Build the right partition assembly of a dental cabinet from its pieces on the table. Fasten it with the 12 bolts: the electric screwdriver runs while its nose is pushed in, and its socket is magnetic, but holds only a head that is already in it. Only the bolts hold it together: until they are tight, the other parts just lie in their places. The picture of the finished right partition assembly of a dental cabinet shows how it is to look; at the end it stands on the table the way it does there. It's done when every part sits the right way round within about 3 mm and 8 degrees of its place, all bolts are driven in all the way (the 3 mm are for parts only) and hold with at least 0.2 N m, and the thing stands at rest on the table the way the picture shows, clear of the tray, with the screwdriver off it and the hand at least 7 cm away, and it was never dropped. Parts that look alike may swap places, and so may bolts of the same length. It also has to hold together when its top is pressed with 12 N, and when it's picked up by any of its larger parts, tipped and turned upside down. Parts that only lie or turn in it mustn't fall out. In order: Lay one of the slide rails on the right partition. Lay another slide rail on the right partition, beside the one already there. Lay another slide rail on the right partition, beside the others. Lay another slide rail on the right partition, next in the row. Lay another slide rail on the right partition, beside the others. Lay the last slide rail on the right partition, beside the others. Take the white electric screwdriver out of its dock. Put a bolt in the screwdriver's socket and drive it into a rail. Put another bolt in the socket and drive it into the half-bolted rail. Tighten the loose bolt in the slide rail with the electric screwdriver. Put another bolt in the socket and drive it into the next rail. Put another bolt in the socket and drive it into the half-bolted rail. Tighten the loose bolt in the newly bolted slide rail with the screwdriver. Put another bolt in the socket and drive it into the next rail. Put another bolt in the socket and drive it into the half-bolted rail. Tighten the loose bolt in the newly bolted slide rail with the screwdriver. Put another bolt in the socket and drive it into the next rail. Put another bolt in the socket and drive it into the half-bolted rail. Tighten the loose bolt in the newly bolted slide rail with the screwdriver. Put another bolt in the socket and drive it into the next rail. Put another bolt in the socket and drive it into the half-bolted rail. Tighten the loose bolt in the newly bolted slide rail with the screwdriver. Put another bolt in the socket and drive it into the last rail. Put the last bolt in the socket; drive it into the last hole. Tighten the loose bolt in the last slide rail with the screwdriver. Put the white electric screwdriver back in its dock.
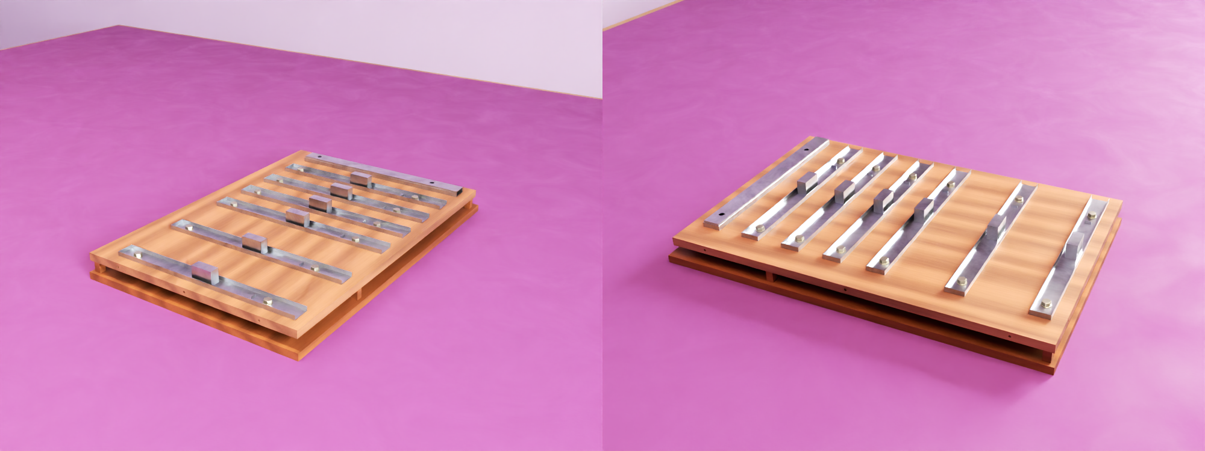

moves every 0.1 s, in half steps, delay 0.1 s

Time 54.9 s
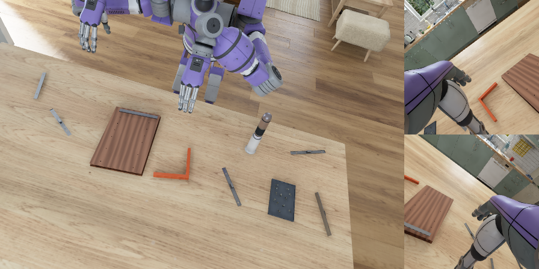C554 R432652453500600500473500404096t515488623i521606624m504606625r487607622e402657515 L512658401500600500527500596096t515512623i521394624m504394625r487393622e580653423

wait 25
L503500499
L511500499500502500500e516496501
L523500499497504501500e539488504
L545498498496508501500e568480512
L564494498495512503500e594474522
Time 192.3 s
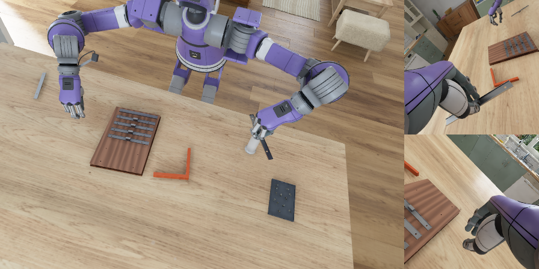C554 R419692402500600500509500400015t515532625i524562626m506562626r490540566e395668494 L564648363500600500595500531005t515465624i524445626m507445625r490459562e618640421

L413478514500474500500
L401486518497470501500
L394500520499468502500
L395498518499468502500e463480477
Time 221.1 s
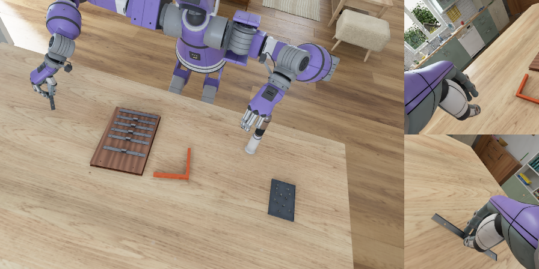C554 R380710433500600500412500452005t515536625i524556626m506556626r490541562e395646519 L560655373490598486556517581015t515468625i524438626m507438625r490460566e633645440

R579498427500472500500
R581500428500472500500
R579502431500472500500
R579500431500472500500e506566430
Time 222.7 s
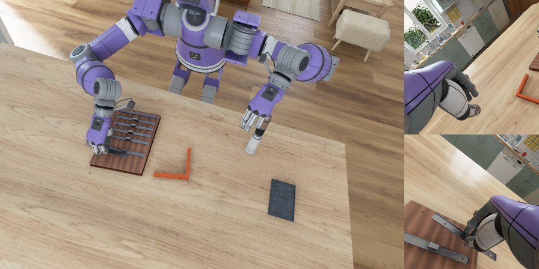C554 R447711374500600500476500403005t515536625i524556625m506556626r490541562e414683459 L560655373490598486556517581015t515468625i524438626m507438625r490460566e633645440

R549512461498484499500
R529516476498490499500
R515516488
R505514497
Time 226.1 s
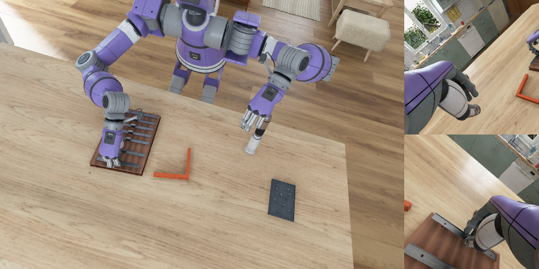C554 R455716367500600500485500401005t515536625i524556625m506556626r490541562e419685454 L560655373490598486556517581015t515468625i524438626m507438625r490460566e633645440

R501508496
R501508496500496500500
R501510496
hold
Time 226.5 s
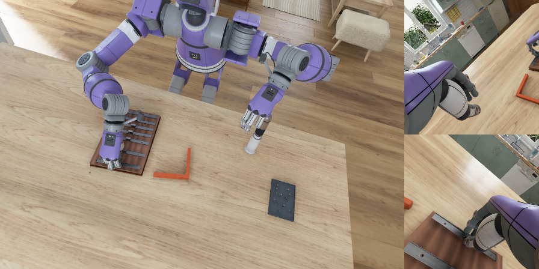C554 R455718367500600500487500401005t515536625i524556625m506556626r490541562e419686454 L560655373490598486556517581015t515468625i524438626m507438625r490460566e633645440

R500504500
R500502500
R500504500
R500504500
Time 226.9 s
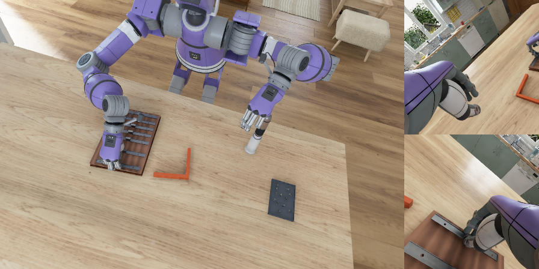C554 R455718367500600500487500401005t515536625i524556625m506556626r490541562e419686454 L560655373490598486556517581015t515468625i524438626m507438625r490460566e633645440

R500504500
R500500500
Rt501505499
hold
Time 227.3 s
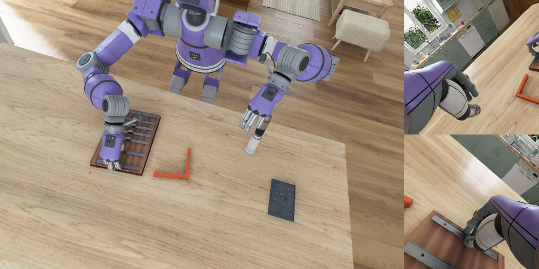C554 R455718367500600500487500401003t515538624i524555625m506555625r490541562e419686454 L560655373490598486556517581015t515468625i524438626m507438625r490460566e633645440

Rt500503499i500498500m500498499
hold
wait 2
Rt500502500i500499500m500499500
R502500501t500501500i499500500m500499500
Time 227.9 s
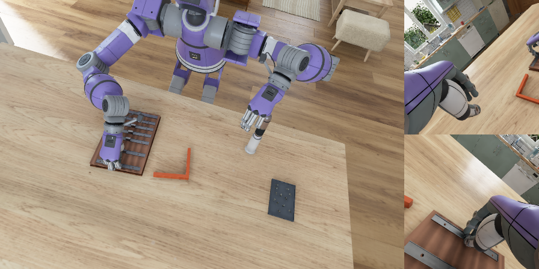C554 R455718367500600500487500401003t515537624i524555626m506555625r490541562e419686454 L560655373490598486556517581015t515468625i524438626m507438625r490460566e633645440

Rt500499500i500501500m500501500
Rt500498500i500502500m500502500
R500500500t500498500i500503500m500503500
Rt500495500i500506500m500506500r500500501
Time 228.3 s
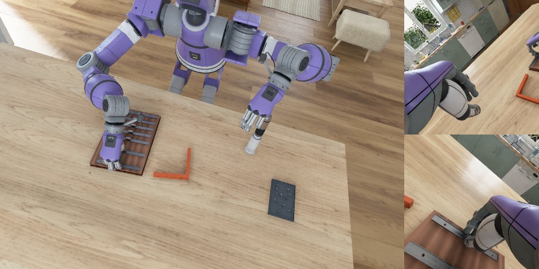C554 R455718367500600500487500401006t515536625i524557626m506557625r490541562e419686454 L560655373490598486556517581015t515468625i524438626m507438625r490460566e633645440

Rt500496500r500500503
hold
Rr500500503
hold
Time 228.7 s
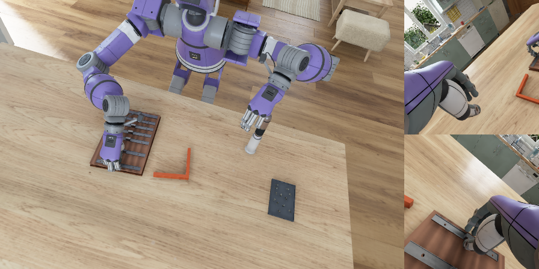C554 R455718367500600500487500401015t515532625i524562626m506562625r490541565e419686454 L560655373490598486556517581015t515468625i524438626m507438625r490460566e633645440

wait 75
R500496500
R500492500
R500482500
R499474502
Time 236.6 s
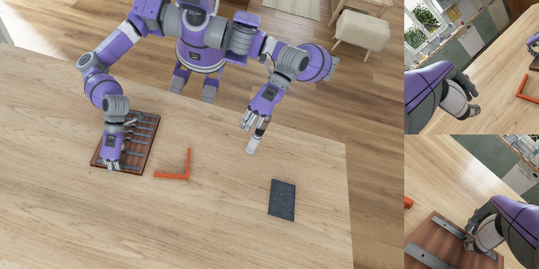C554 R455717367500600500487500401015t515532625i524562626m506562625r490541566e419686454 L560655373490598486556517581015t515468625i524438626m507438625r490460566e633645440

R499458504
R495446509498498499500
R486436523498496499500
R474430536497496501500
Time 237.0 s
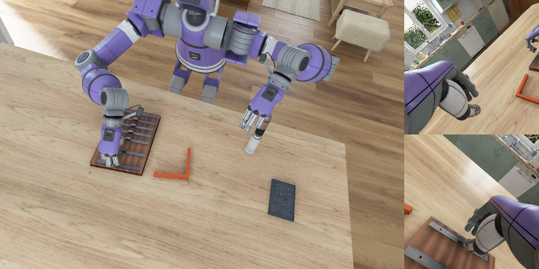C554 R454706369500600499489499401015t515532625i524562626m506562625r490541566e417682454 L560655373490598486556517581015t515468625i524438626m507438625r490460566e633645440

R463426547496494501500
R457428555494492500500
R450430562494492500500e448464556
R450430563496492501500
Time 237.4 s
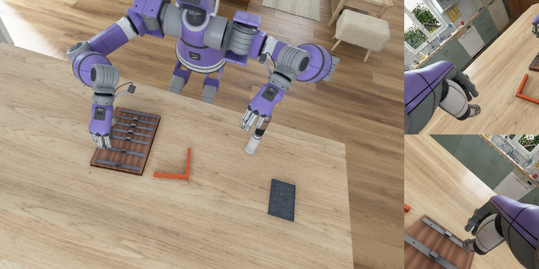C554 R446692379500600494493494400015t515532625i524562626m506562625r490541566e407675463 L560655373490598486556518581015t515468625i524438626m507438625r490460566e633645440

R449426565494492500500
R452430564494492500500
R450430563494490500500
R450430562496490499500
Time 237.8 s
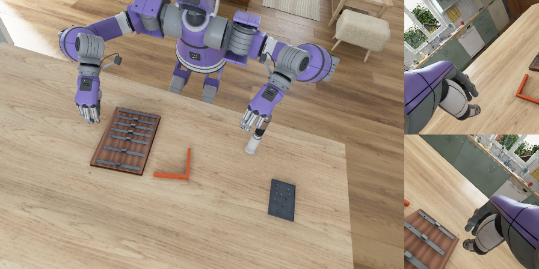C554 R434675394500599488500488401015t515532625i524562626m506562625r490541566e398668478 L560655373490598486556518581015t515468625i524438626m507438625r490460566e633645440

R450430563496492499500
R451430566494492500500
R458440558494492500500
R462450546496494499500
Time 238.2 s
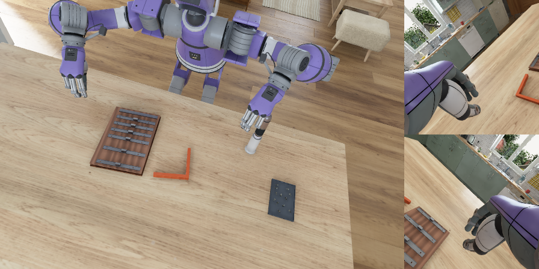C554 R425662406500599484505484401015t515532625i524562626m506562625r490541566e393660493 L560655373490598486556518581015t515468625i524438626m507438625r490460566e632645439

R473468531499496497500
R484480518
R493490508
hold
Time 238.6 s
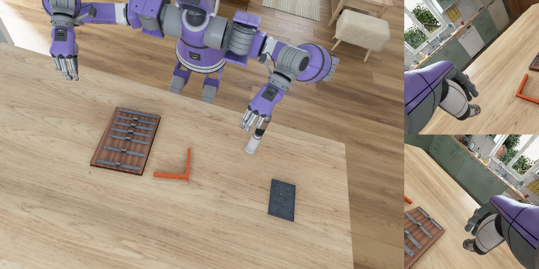C554 R420655412502599483508483402015t515532625i524562626m506562625r490541566e393657498 L560655373490598486556517581015t515468625i524438626m507438625r490460566e633645440

hold
hold
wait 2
B499502500
B497505500
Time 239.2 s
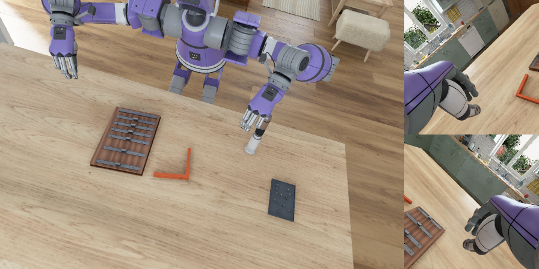C554 R420655412502599483508483402015t515532625i524562626m506562625r490541566e393657498 L560655373490598486556517581015t515468625i524438626m507438625r490460566e633645440

B495508500
B493512500
B491516500
B490519500
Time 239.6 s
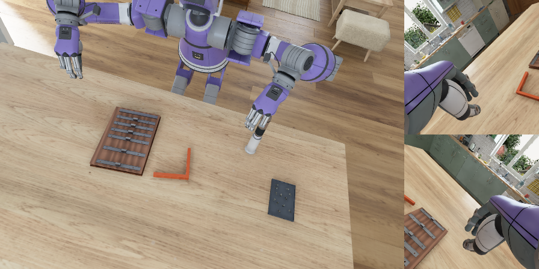C554 R427655413502599483508483402015t515532625i524562626m506562625r490541566e398657499 L566655375490598486556517581015t515468625i524438626m507438625r490460566e638645441

R502500501499500502500 B488522500
B486525500
B484528500
B483531499
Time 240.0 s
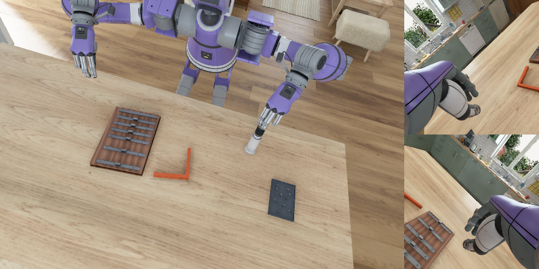C554 R437655416501599483508483402015t515532625i524562626m506562625r490541566e410657502 L577655378490598486556517581015t515468625i524438626m507438625r490460566e650645444

B482533499
B481535500
B480536500
B479537500
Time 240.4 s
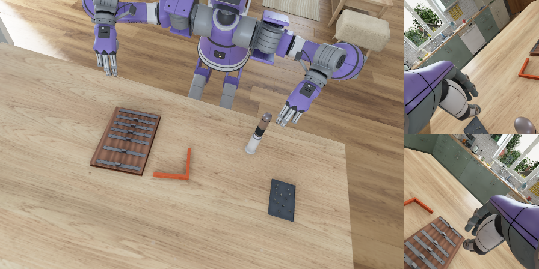C554 R454655420501599483508483402015t515532625i524562626m506562625r490541566e427657506 L593655382490598486556517581015t515468625i524438626m507438625r490460566e666645448

B478538500
B478539500
B478539500
B479539500
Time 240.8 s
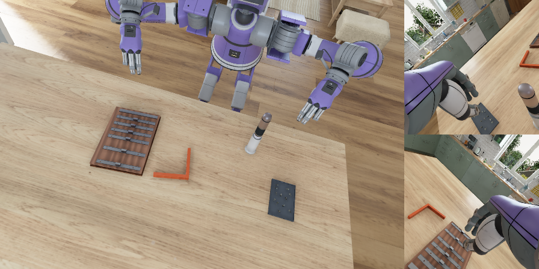C554 R472655425501599483508483402015t515532625i524562626m506562625r490541566e445657511 L612655386490598486556517581015t515468625i524438626m507438625r490460566e685645452

B479539499
B479538499
B479537500
B480535500
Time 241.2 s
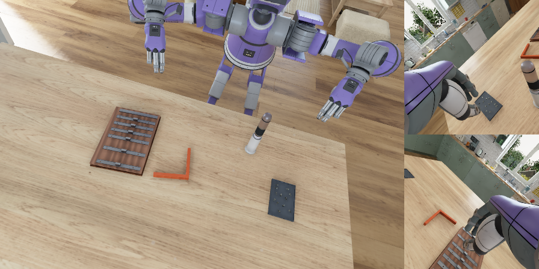C554 R491655430501599483508483402015t515532625i524562626m506562625r490541566e464657516 L630655391490598486557517581015t515468625i524438626m507438625r490460566e703645457

B481533500
B483532500
B484529500
B485526500
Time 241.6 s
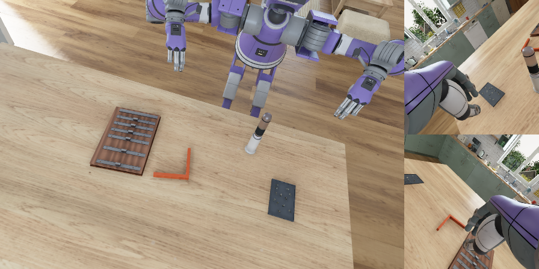C554 R508655434501599483508483402015t515532625i524562626m506562625r490541566e479657520 L647655395490598486557517581015t515468625i524438626m507438625r490460566e718645461

B487523500
B489520500
B491516499
B493514500
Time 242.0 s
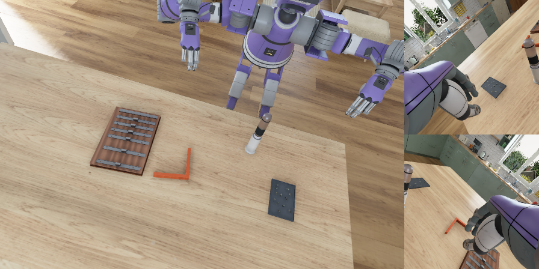C554 R516655436501599483508483402015t515532625i524562626m506562625r490541566e489657522 L655655397490598486557518581015t515468625i524438626m507438625r490460566e728645463

B495510500
B497506500
hold
hold
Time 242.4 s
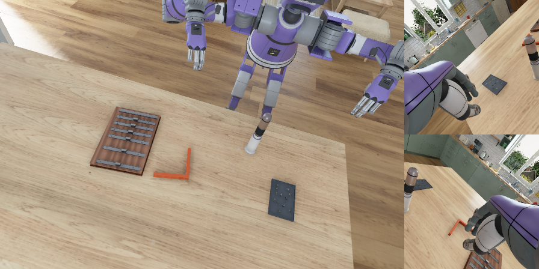C554 R519655437501599483507483402015t515532625i524562626m506562625r490541566e492657523 L658655398490598486557518581015t515468625i524438626m507438625r490460566e731645464

hold
hold
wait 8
Rt500496501i500505501m500502500r500499501
Rt500484502i500519503m500512502r500498512
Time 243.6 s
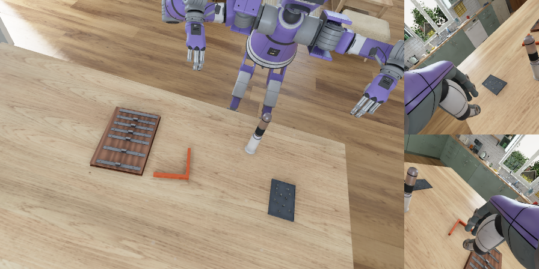C554 R519655437501599483507483402016t515531625i524563626m506562625r490541566e492657523 L658655398490598486557517581015t515468625i524438626m507438625r490460566e731645464

Rt500469501i499530501m499523503r499509538
Rt500462498i498537497m498536501r498538553
Rt500470497i497527496r498564543
Rm499522497r499558519
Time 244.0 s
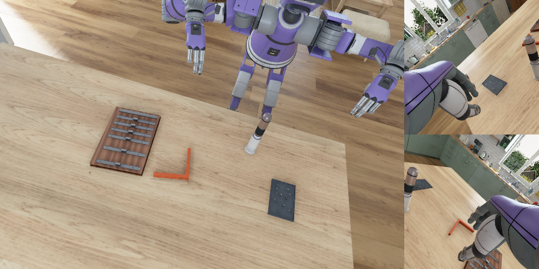C554 R519655437501599483507483402080t515499626i523597626m505591628r489558613e492657523 L658655398490598486557517581015t515468625i524438626m507438625r490460566e731645464

Rr500527503
Rr500512498
hold
hold
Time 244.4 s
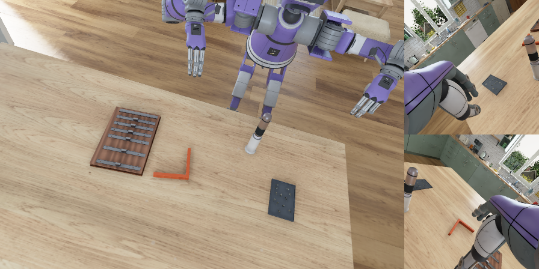C554 R519655437501599483507483402096t515488623i521606624m504606625r488603622e492657523 L658655398490598486557517581015t515468625i524438626m507438625r490460566e731645464

hold
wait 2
R503500497499498502500
R511500493500496506500
R524500485501492515500
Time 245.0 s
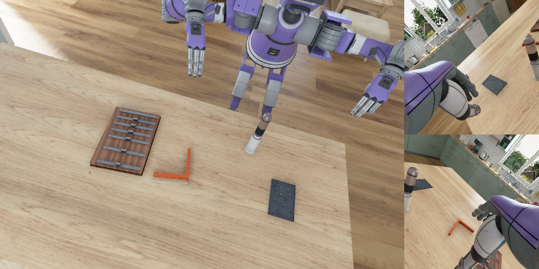C554 R519655436499599483509483402096t515488623i521606624m504606625r488606622e492658521 L658655398490598486557517581015t515468625i524438626m507438625r490460566e731645464

R538500473500488525500
R552498464499484534500
R561496461497480541500
R569496457496478545500
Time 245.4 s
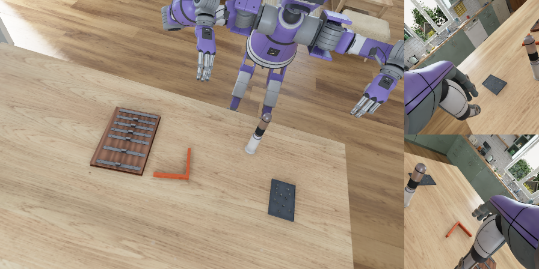C554 R529655429478596481524486404096t515488623i521606624m504606625r488606622e495659504 L658655398490598486557517581015t515468625i524438626m507438625r490460566e731645464

R571498456494478544500
R574498455491478546500
R571498458489478545500
R571498458487476544500
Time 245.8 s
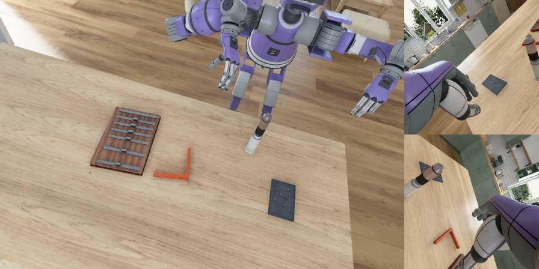C554 R541654420454584472541492409096t515488623i521606624m504606625r488606622e503657486 L658655398490598486557517581015t515468625i524438626m507438625r490460566e731645464

R569500457486476544500
R569502455484478543500
R565504456482478542500
R565504456480476542500e533494464
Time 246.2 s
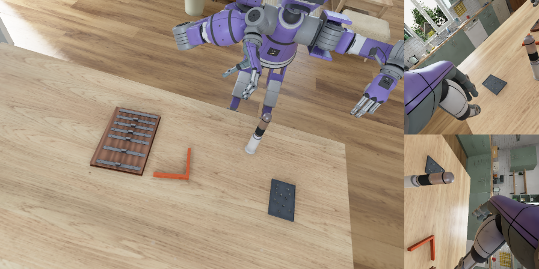C554 R556653410436562455557498418096t515488623i521606624m504606625r488606622e512655474 L658655398490598486557517581015t515468625i524438626m507438625r490460566e731645464

R564504458477476539500
R564504458475476538500
R562506459475478536500
R554502465477480530500
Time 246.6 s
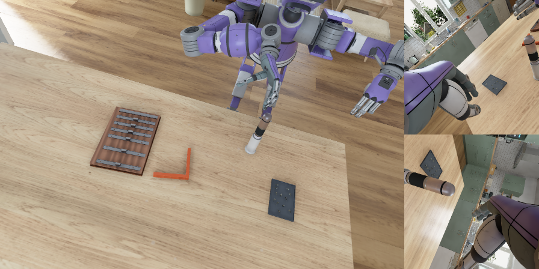C554 R569653400431533435570504428096t515488623i521606624m504606625r488606622e518655468 L658655398490598486557517581015t515468625i524438626m507438625r490460566e731644464

R546502469480482527500
R530502478486488518500
R516502489491492510500
R506500496496496505500
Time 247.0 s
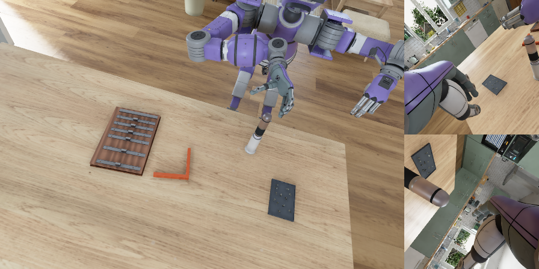C554 R578652394435512425576508435096t515488623i521606624m504606625r488606622e521657465 L658655398490598486557517581015t515468625i524438626m507438625r490460566e731644464

R501500498
Re498492499
hold
hold
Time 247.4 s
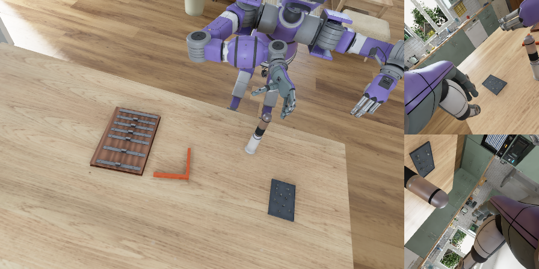C554 R578652394435511424576508436096t515488623i521606624m504606625r488606622e521656465 L658655398490598486557517581015t515468625i524438626m507438625r490460566e731645464

hold
hold
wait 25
R500504500
R500512500
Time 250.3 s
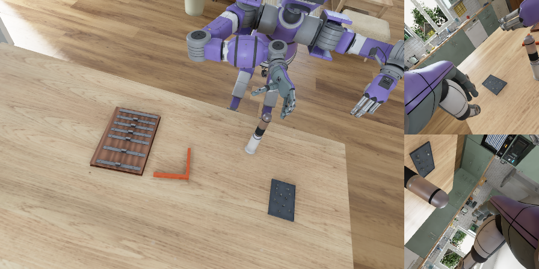C554 R578652394435511424576508436096t515488623i521606624m504606625r488606622e521656465 L658655398490598486557517581015t515468625i524438626m507438625r490460566e731645464

R499528497
R500550494
R501566492498500499500
R500572494
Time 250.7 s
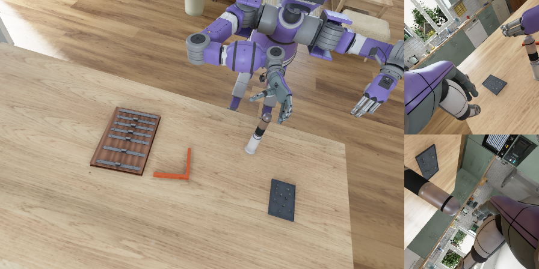C554 R578662393435511424576508436096t515488623i521606624m504606625r488606622e521662466 L658655398490598486557517581015t515468625i524438626m507438625r490460566e731645464

R499578496e497540509
R499580497
R498580499
R498578499
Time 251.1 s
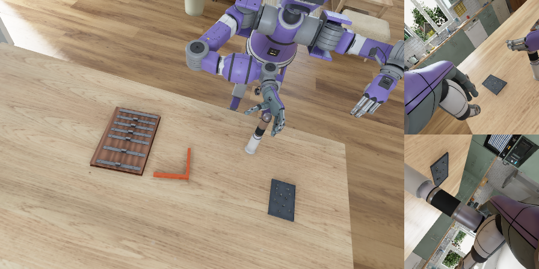C554 R578679392435510424576507436096t515488623i521606624m504606625r488606622e521672468 L658655398490598486557517581015t515468625i524438626m507438625r490460566e731645464

R497568497e503532511
R494550492
R493532489
R489524488
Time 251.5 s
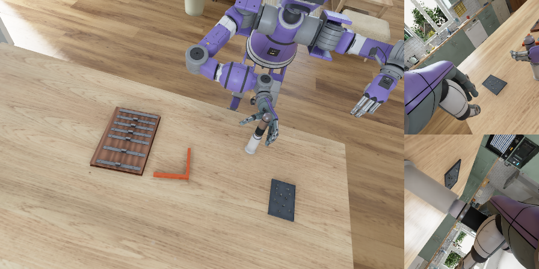C554 R577690391435510424576508436096t515488623i521606624m504606625r488606622e521677471 L658655398490598486557517581015t515468625i524438626m507438625r490460566e731645464

R489516488
R489516488
R491514489
R492510491
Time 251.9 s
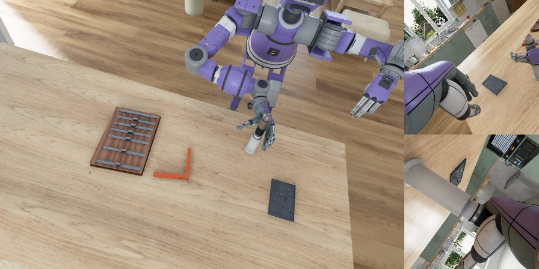C554 R575694388435510424576508436096t515488623i521606624m504606625r488606622e521678472 L658655398490598486557517581015t515468625i524438626m507438625r490460566e731645464

R496504494
hold
hold
hold
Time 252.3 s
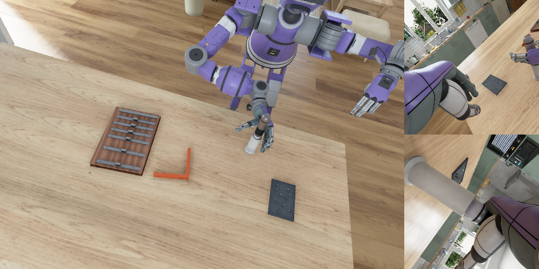C554 R574694387435510424576508436096t515488623i521606624m504606625r488606622e520679472 L658655398490598486557517581015t515468625i524438626m507438625r490460566e731645464

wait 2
Rt501502501i500493502m500499500
Rt507519504i500463501m500479499r500491501
Rt514546500i500437478m500446480r500463497
Rt514566485i499442447m501437454r502432466
Rt512554481i501472440m502457443r502442441
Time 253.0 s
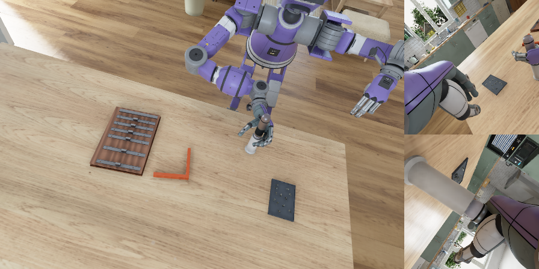C554 R574694387435510424576508436005t527529624i521543604m504555607r488567617e520679472 L658655398490598486557517581015t515468625i524438626m507438625r490460566e731645464

Rt507535479i500499460m501484461r502469445
Ri500506486
Rt502506493i500506490m500500492
Rt502506494i500507489m500501492r500502490
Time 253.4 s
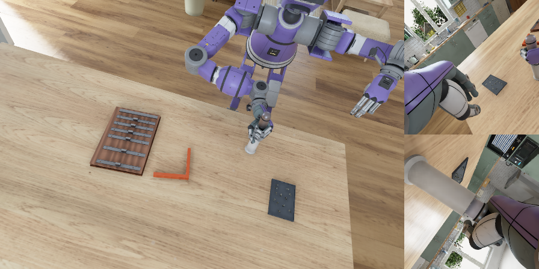C554 R574694387435510424576508436000t534559606i520537573m505538574r490534570e520679472 L658655398490598486557517581015t515468625i524438626m507438625r490460566e731645464

Rt498506496m500501490r500503489
Rt501503498i500508488m500502490r500504488
Rt500502499i501509487m500502489r500505487
R500496500t500503498i501510487m500503488
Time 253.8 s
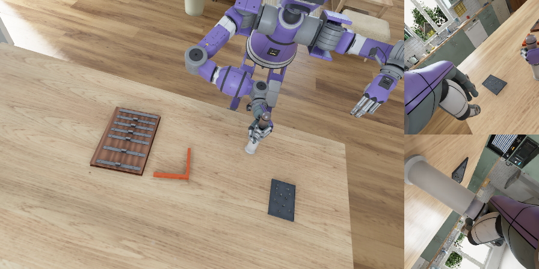C554 R574694387435510424576507436000t535561604i520537571m505537572r490533568e520679472 L658655398490598486557517581015t515468625i524438626m507438625r490460566e731645464

R499490497i501510487m500504488r500506487
R499480497m500505487r500507486
R499470497r500508486
R499464497503500499500i501510487m500506486r500508486e496474492
